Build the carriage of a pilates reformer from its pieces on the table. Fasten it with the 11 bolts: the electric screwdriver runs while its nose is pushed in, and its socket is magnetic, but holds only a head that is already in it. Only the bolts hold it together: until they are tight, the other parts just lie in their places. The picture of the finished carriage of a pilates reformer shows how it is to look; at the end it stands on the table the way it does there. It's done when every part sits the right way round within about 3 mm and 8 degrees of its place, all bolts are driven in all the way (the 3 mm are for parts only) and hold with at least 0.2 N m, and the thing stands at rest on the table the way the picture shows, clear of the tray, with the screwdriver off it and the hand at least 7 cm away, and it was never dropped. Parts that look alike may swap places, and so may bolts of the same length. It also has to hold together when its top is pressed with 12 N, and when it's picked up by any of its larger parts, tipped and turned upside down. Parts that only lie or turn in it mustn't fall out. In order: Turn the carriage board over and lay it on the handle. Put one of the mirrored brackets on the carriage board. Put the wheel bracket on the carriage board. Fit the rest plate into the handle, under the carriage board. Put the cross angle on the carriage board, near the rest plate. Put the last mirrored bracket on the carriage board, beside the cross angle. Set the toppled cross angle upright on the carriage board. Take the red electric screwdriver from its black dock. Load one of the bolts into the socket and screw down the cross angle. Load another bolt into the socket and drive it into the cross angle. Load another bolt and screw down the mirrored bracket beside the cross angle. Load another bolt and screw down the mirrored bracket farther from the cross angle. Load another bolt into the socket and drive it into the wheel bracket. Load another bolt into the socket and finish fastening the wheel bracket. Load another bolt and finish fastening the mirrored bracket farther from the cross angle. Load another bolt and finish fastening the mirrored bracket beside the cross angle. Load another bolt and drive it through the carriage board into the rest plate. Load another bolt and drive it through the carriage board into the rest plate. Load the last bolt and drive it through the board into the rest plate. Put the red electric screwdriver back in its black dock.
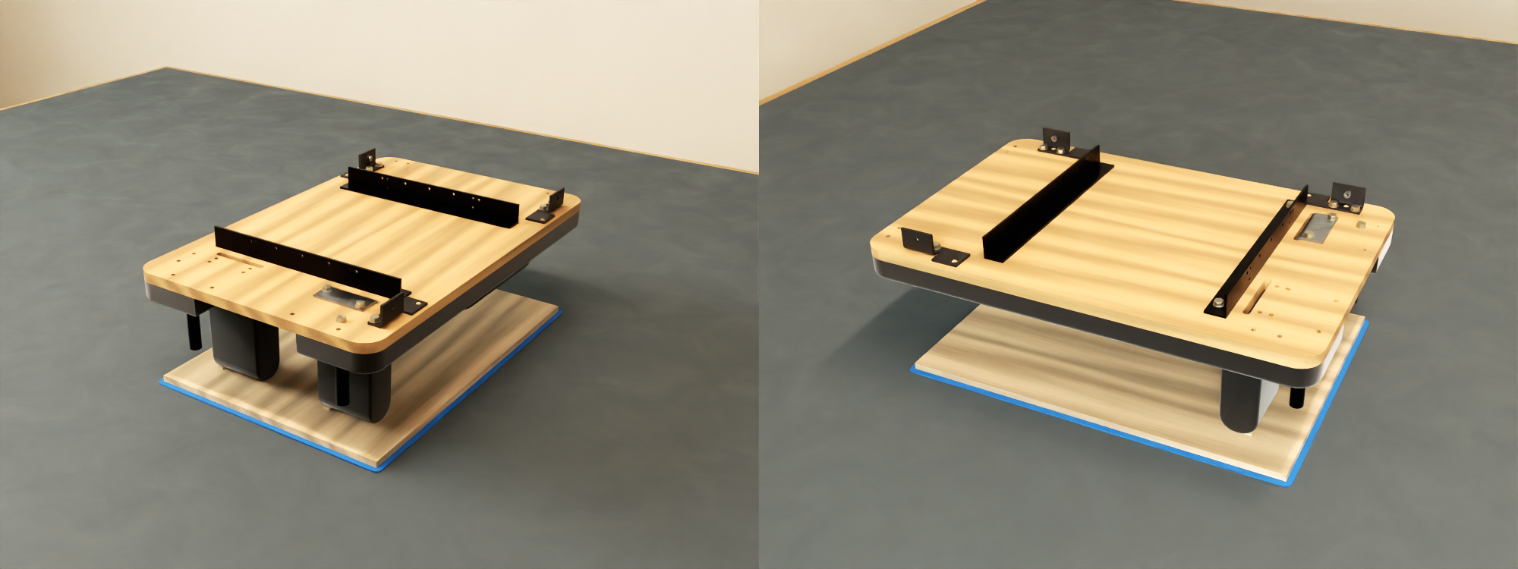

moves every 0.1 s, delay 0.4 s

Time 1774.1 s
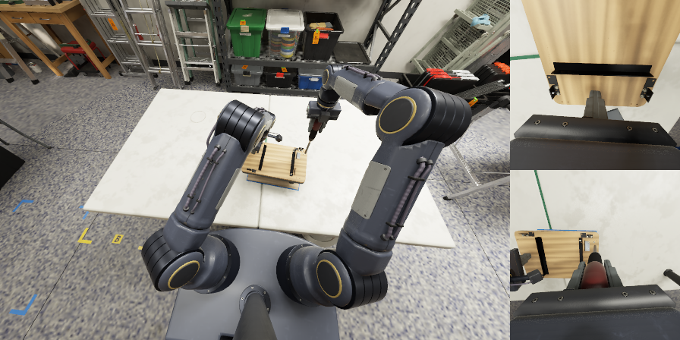C558 R564632376500600501599500490034e569550301 L498673378480598506473501404000e493567314

hold
hold
hold
hold
hold
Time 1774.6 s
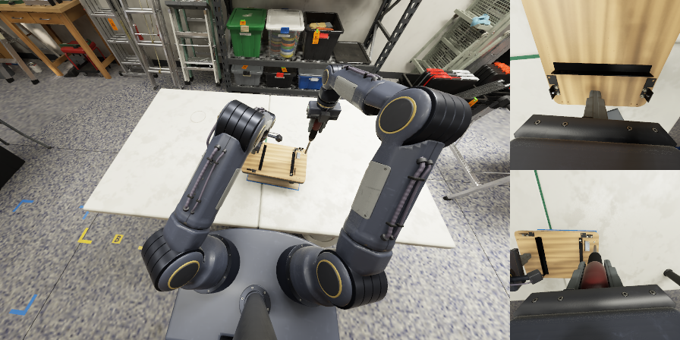C558 R564632376500600501599500490034e569550301 L498673378480598506473501404000e493567314

hold
hold
hold
hold
hold
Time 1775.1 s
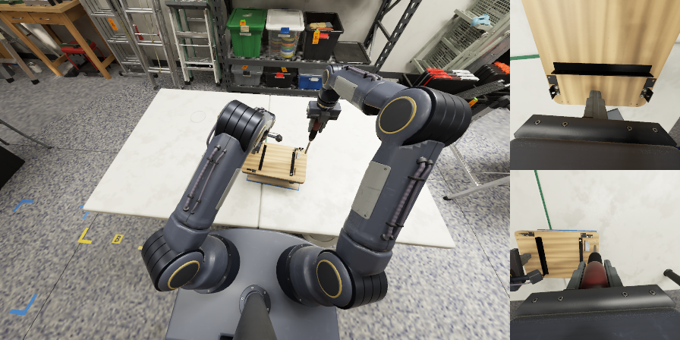C558 R564632376500600501599500490034e569550301 L498673378480598506473501404000e493567314

hold
hold
hold
hold
hold
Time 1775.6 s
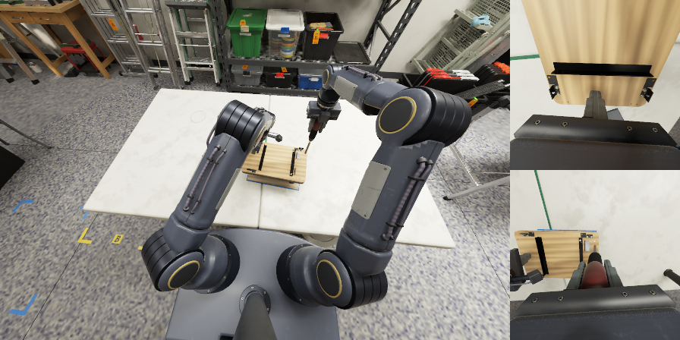C558 R564632376500600501599500490034e569550301 L498673378480598506473501404000e493567314

hold
hold
hold
hold
hold
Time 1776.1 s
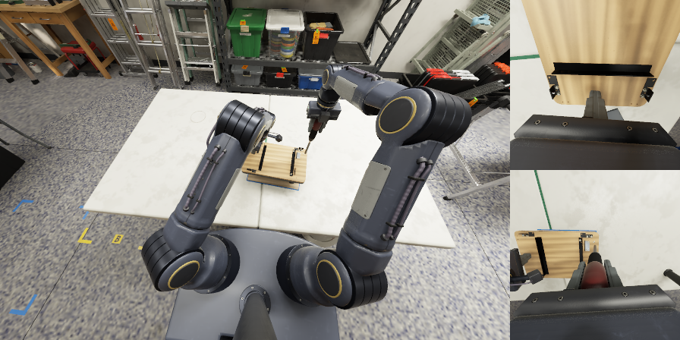C558 R564632376500600501599500490034e569550301 L498673378480598506473501404000e493567314

hold
hold
hold
hold
hold
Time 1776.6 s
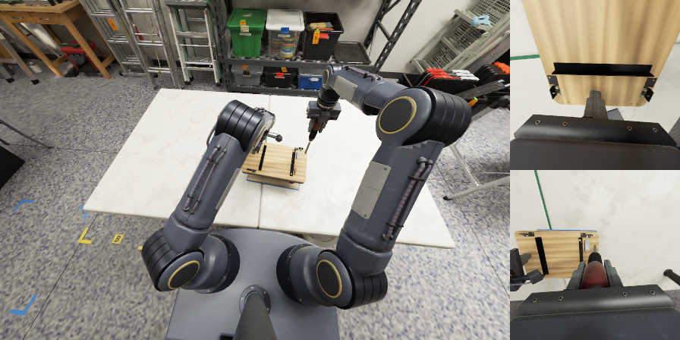C558 R564632376500600501599500490034e569550301 L498673378480598506473501404000e493567314

hold
hold
hold
hold
hold
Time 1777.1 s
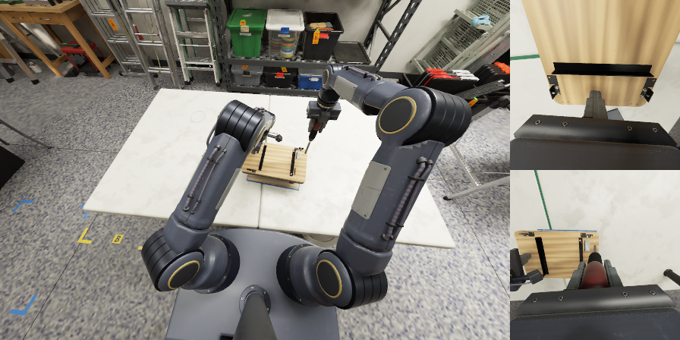C558 R564632376500600501599500490034e569550301 L498673378480598506473501404000e493567314

hold
hold
hold
hold
hold
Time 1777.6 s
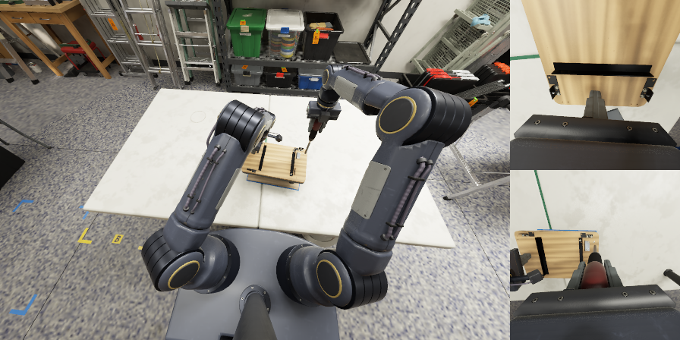C558 R564632376500600501599500490034e569550301 L498673378480598506473501404000e493567314

hold
hold
hold
hold
hold
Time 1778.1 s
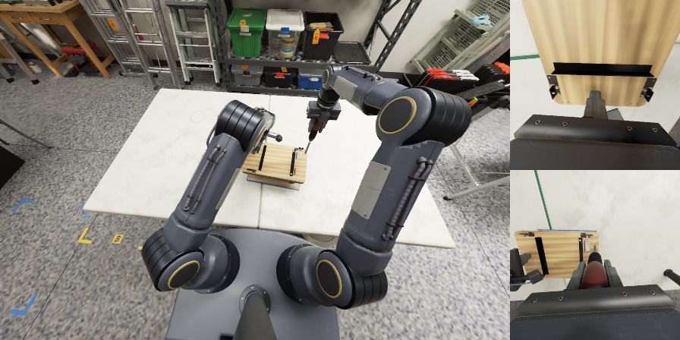C558 R564632376500600501599500490034e569550301 L498673378480598506473501404000e493567314

hold
hold
hold
hold
hold
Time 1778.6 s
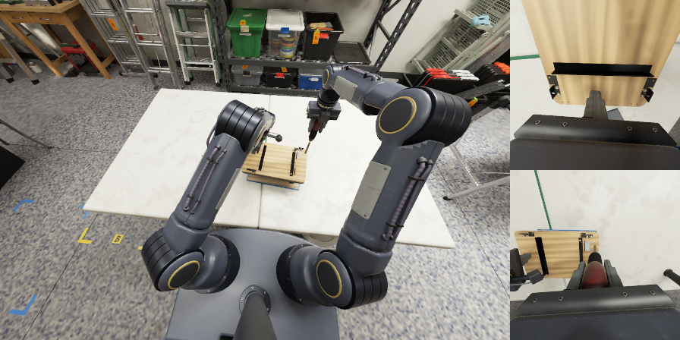C558 R564632376500600501599500490034e569550301 L498673378480598506473501404000e493567314

hold
hold
hold
hold
hold
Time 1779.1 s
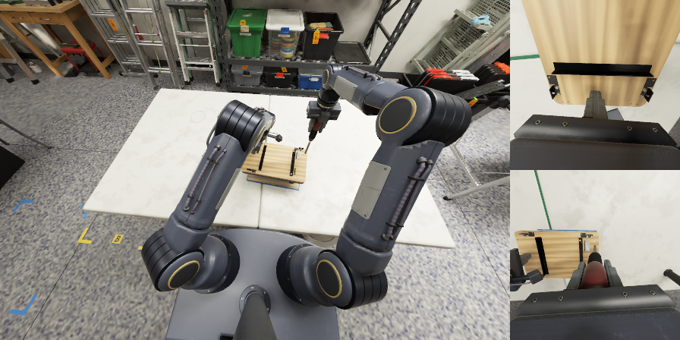C558 R564632376500600501599500490034e569550301 L498673378480598506473501404000e493567314

hold
hold
hold
hold
hold
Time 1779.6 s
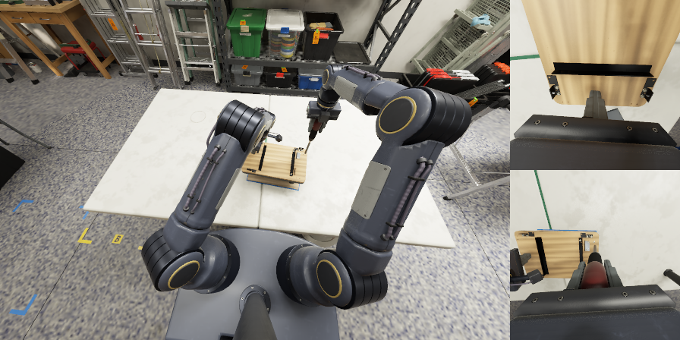C558 R564632376500600501599500490034e569550301 L498673378480598506473501404000e493567314

hold
hold
hold
hold
hold
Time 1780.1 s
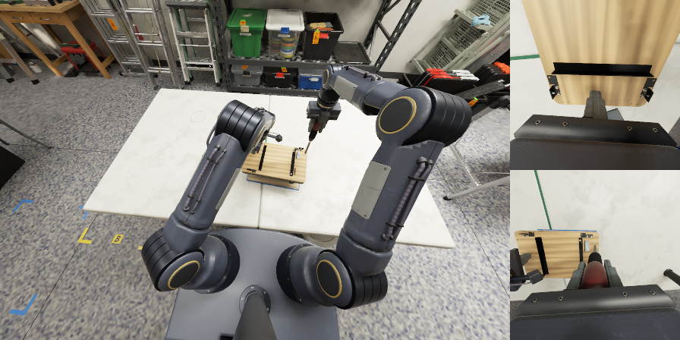C558 R564632376500600501599500490034e569550301 L498673378480598506473501404000e493567314

hold
hold
hold
hold
hold
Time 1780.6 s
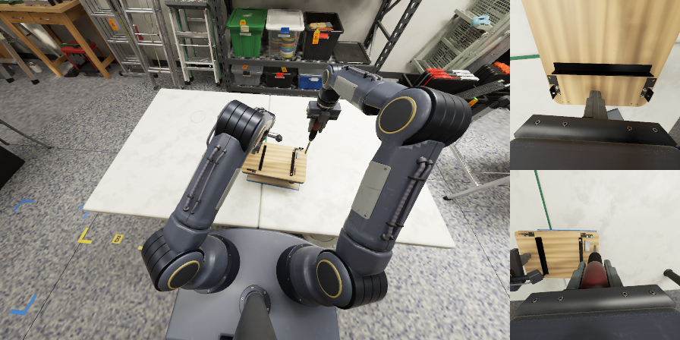C558 R564632376500600501599500490034e569550301 L498673378480598506473501404000e493567314

hold
hold
hold
hold
hold
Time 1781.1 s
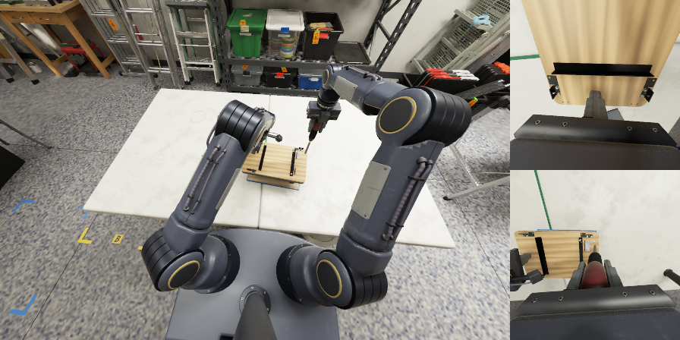C558 R564632376500600501599500490034e569550301 L498673378480598506473501404000e493567314

hold
hold
hold
hold
hold
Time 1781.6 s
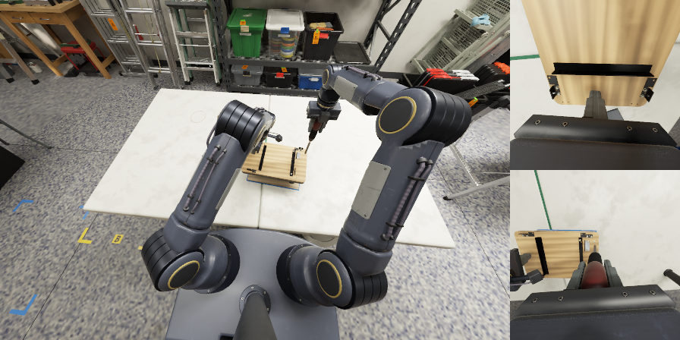C558 R564632376500600501599500490034e569550301 L498673378480598506473501404000e493567314

hold
hold
hold
hold
hold
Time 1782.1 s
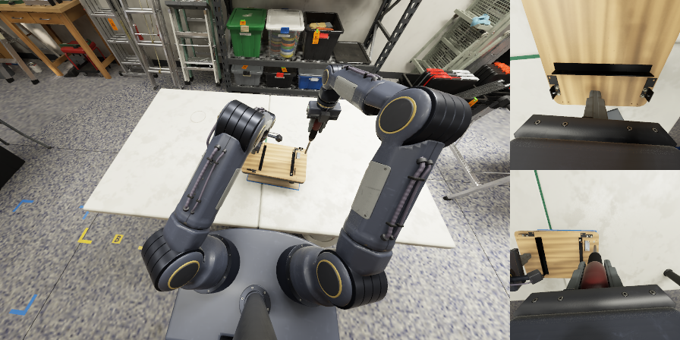C558 R564632376500600501599500490034e569550301 L498673378480598506473501404000e493567314

hold
hold
hold
hold
hold
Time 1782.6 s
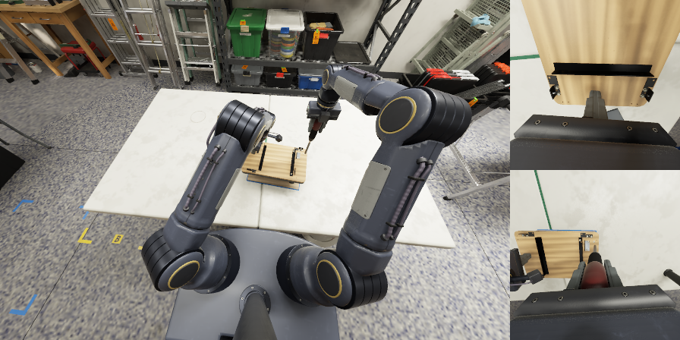C558 R564632376500600501599500490034e569550301 L498673378480598506473501404000e493567314

hold
hold
hold
hold
hold
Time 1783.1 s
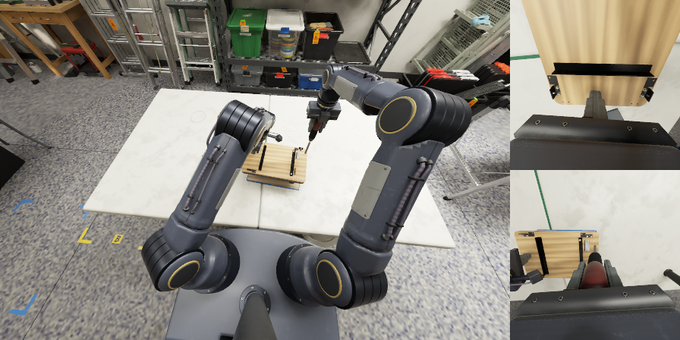C558 R564632376500600501599500490034e569550301 L498673378480598506473501404000e493567314

hold
hold
hold
hold
hold
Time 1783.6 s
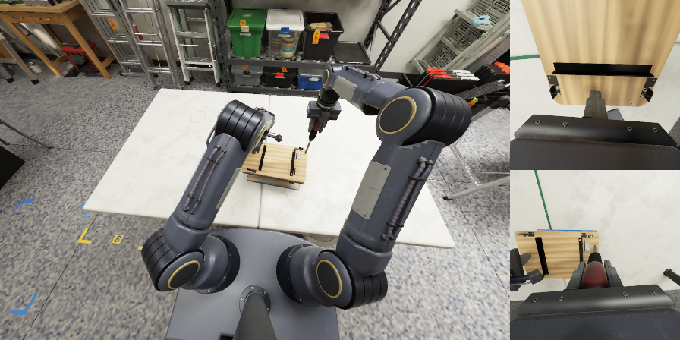C558 R564632376500600501599500490034e569550301 L498673378480598506473501404000e493567314

hold
hold
hold
hold
hold
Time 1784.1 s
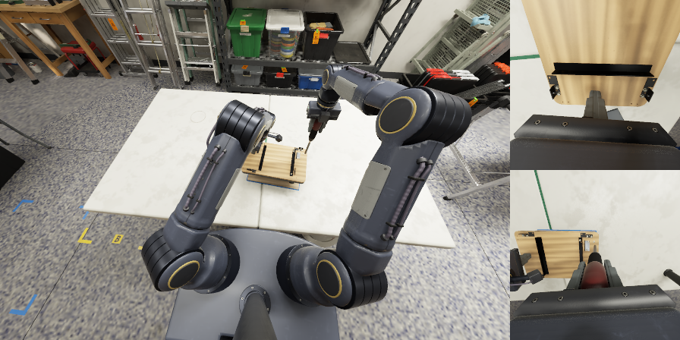C558 R564632376500600501599500490034e569550301 L498673378480598506473501404000e493567314

hold
hold
hold
hold
hold
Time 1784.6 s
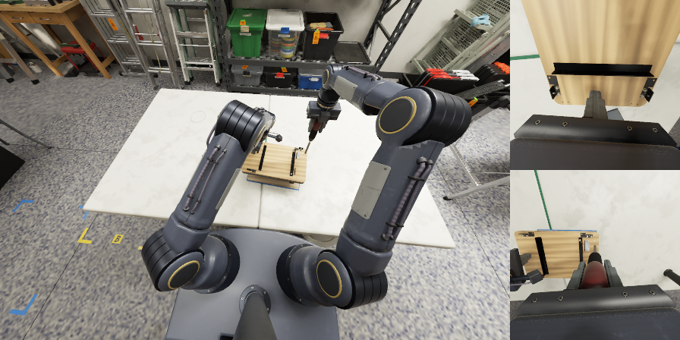C558 R564632376500600501599500490034e569550301 L498673378480598506473501404000e493567314

hold
hold
hold
hold
hold
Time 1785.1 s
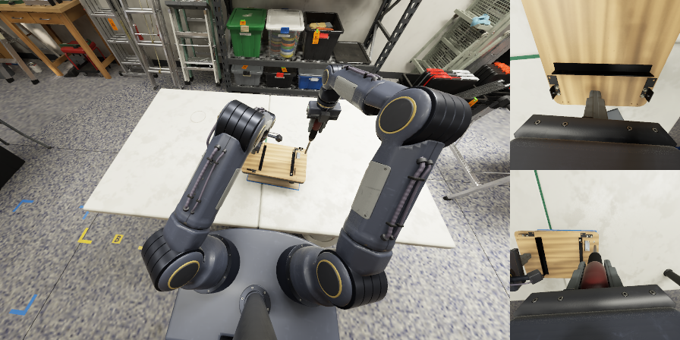C558 R564632376500600501599500490034e569550301 L498673378480598506473501404000e493567314

hold
hold
hold
hold
hold
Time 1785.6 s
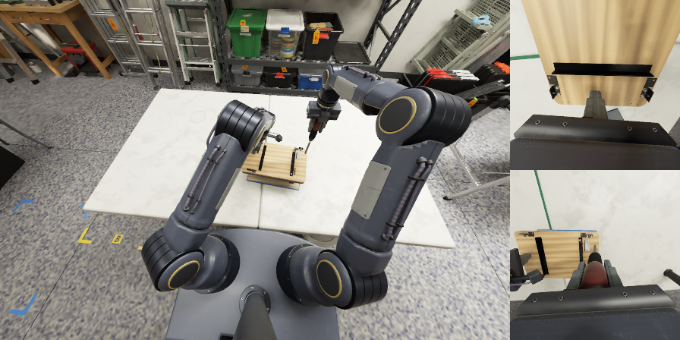C558 R564632376500600501599500490034e569550301 L498673378480598506473501404000e493567314

hold
hold
hold
hold
hold
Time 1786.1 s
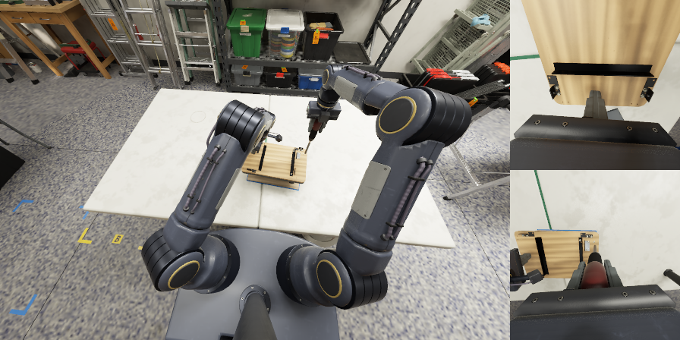C558 R564632376500600501599500490034e569550301 L498673378480598506473501404000e493567314

hold
hold
hold
hold
hold
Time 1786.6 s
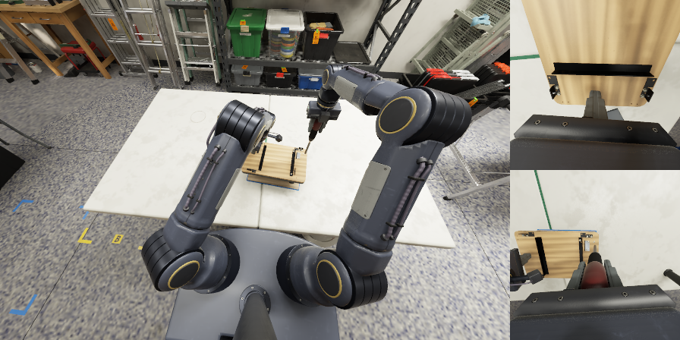C558 R564632376500600501599500490034e569550301 L498673378480598506473501404000e493567314

hold
hold
hold
hold
hold
